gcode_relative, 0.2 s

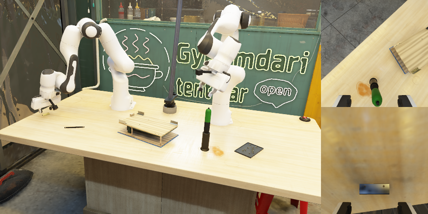R 381 -764 40, -8 -25 -97, 95 -30 0, 63. L 520 306 336, 29 -39 -88, -72 -69 7, 64. Camera 1814 462 717, -90 -27 -34, -29 96 3

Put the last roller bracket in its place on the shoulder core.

T1 G91 G1 X-1.3 Y-2.3 Z-11.0
